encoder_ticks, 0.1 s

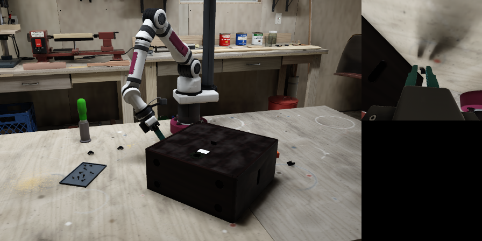R joints 51 40 117 20 57 -11, 258 -154 47, 15 51 -85, -98 -3 -20, 18. Camera 1333 -389 553, -91 24 -34, 26 97 0
2633,2508,3374,2281,2693,1918,18

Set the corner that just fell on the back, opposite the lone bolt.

2617,2481,3415,2313,2644,1722,26
